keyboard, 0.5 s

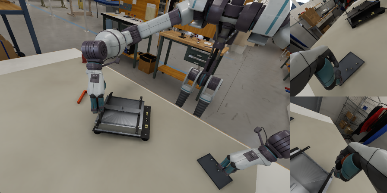R -148 457 483, 0 100 2, 12 1 -99, 22, tips 21 35 153, 33 77 154, 8 78 154. L 478 598 296, -1 100 0, 98 1 22, 2, tips 24 -42 133, 27 -75 135, 9 -54 92. Base. Camera 652, 9 60 79, 99 -15 0

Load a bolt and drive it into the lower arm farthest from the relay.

R> a1 w1 x15
